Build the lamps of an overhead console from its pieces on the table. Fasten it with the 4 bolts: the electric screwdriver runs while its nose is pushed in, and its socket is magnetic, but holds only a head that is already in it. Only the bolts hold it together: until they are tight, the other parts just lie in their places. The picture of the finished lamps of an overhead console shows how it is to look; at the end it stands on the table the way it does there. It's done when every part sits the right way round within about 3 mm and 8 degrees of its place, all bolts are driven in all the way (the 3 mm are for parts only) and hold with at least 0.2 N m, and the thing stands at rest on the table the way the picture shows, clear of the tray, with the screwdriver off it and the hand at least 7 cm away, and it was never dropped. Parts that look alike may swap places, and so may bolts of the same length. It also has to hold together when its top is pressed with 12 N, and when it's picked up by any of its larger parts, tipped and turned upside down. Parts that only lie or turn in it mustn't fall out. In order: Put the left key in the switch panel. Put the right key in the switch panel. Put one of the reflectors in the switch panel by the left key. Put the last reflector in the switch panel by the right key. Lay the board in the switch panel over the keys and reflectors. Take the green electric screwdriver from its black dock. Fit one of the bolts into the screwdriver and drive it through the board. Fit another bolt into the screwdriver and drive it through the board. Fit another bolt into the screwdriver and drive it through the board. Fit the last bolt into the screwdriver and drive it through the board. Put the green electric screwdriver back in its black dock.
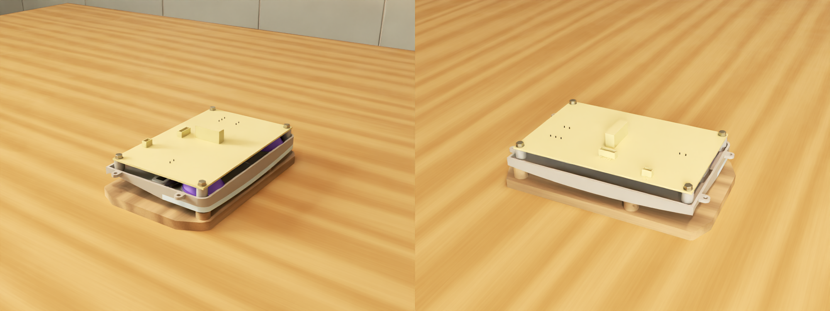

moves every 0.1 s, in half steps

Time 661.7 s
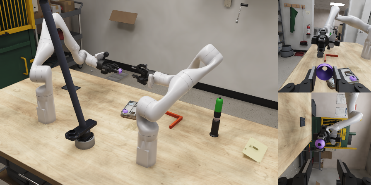C527 R490684677416499554499400497051e584626589 L469687687584507446447494416034e366617706

R471502521495498503500 L539490499504498483500
R473500517 L522494500501498490500
R481500512 L510498501
R492500505
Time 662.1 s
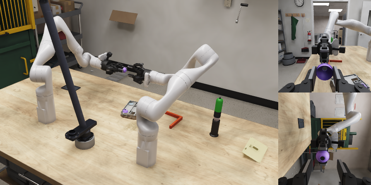C527 R485684681415499553500400499051e581627593 L475686687585500447447500415034e367622708

R496500500
R497500499 L500500500
hold
L500500500
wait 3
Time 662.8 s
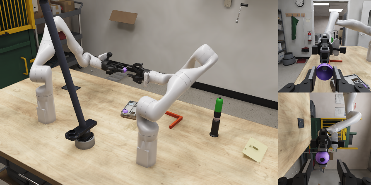C527 R484684681415499553500400499051e581627594 L475686687585500447447500415034e367621708

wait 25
R498502501
R496502500500502500500
R489504502
R483506504498504501500
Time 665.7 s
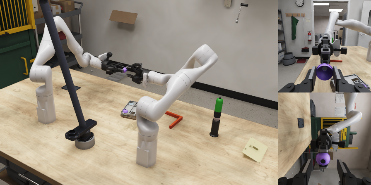C527 R483685682416499554500400499051e581628594 L475686687585500447447500415034e367621708

R481508507
R479506508500502500500
R483504511
R485500507500502500500
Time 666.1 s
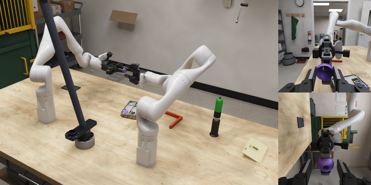C527 R479686684417499555500400499051e579630596 L475686687585500447447500415034e367621708

R493498504
hold
R500500500
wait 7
R500500500500500500490
hold
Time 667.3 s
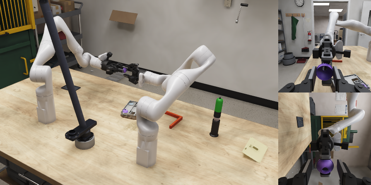C527 R478686684417499556500400499051e579630597 L475686687585500447447500415034e367621708

hold
hold
R500500500500500500496
hold
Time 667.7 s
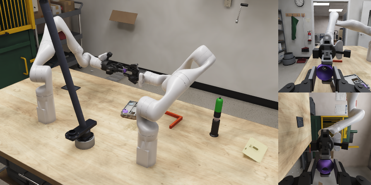C527 R478686684417499556500400499037e579630597 L475686687585500447447500415034e367621708

R500500500500500500496
hold
R500502500499500498490
R500502500499500498490e505504497
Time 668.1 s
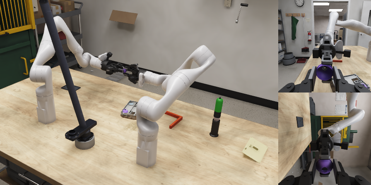C527 R478686684417499556500400499034e579630597 L475686687585500447447500415034e367622708

R500502500500500500490
hold
hold
hold
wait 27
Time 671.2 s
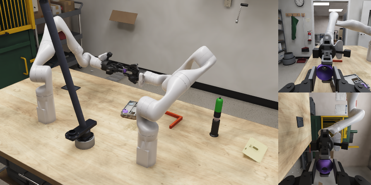C527 R478686684417499556500400499034e580631596 L475686687585500447447500415034e367621708

L500498500500500500518
hold
L500500500
hold
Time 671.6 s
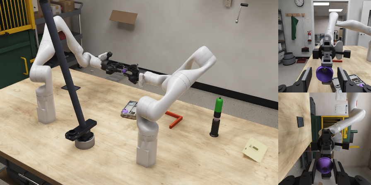C527 R478686684417499556500400499034e580631596 L475686687585500447447500415052e367621708

hold
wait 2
R503500498 L497500502
R506500494 L492500505
R512500490501500497500 L481500512
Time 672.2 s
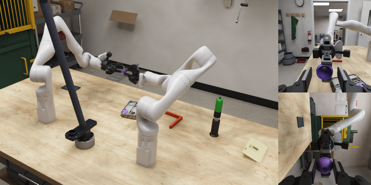C527 R479686683417499556500400499034e580631596 L475686687585500447447500415052e367621708

R516502485502500492500 L473498517
R522506482506502484500 L467498519
R519510481508502476500 L465496520
R514514481510500467500 L470498519
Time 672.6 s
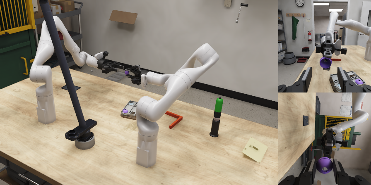C527 R482687680418506557489401495034e581625592 L468685691585500447447500415052e362621708

R513516483511498462500 L476498515
R510522482513498456500 L486500509
R504522483513496454500 L494500506
R502518485512494452500
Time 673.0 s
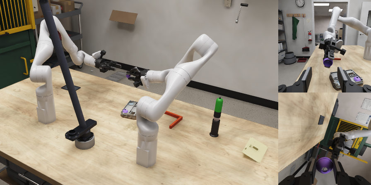C527 R484692676422526557459410485034e576612588 L464685694585500447447500415052e360621708

R504518483512492452500
R503518482510490453500
R503520482509488454500
R503520482509484454500
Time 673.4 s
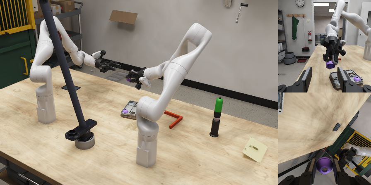C527 R485696672431547555433431474034e565598585 L464685694585500447447500415052e360621708

R503520482508484452500
R504518481506482454500
R504518481505480456500
R507520481505480456500
